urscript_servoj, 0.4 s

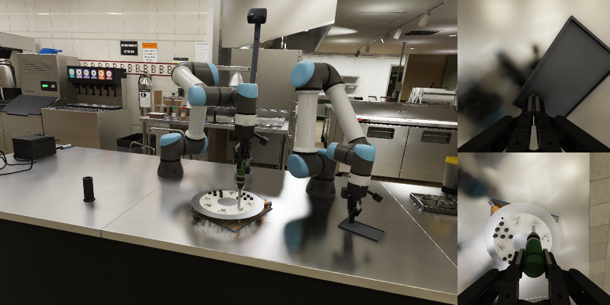R joints 38 19 84 103 91 -40, 471 64 236, 0 -2 -100, 98 -20 1, 30. L joints -42 -5 149 142 89 -129, 367 510 29, 0 -3 -100, 100 5 0, 2. Camera 1476 231 532, -95 -21 -25, -23 97 5
servoj([0.6594, 0.3357, 1.4607, 1.7911, 1.5854, -0.7057]) # right
rq_move(166) # right
servoj([-0.7335, -0.0915, 2.5979, 2.4866, 1.5473, -2.2508]) # left
rq_move(250) # left

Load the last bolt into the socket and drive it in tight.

servoj([0.6610, 0.3381, 1.4717, 1.8070, 1.5854, -0.7042]) # right
rq_move(255) # right
servoj([-0.7440, -0.2366, 2.5223, 2.2186, 1.5102, -2.1238]) # left
rq_move(255) # left
